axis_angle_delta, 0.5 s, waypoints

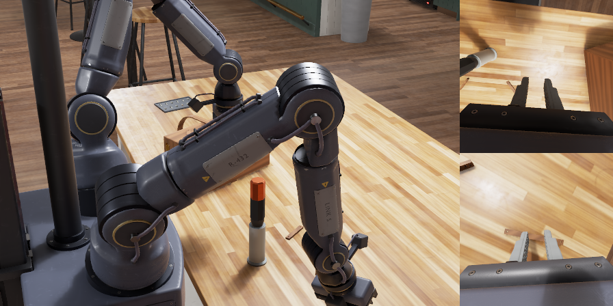R 483 -251 811, 42 9 -90, 51 -84 16, 26. L 393 232 973, 1 0 -100, 0 100 0, 26. Base. Camera -103 -1123 1673, 31 84 -44, 94 -35 -1

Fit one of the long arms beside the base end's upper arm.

right position: 0.1 0.4 -1.1; rotation: -0.36 0.25 0.90 40.7
left position: 0.0 0.0 0.0
base: 0.0 0.0 0.0
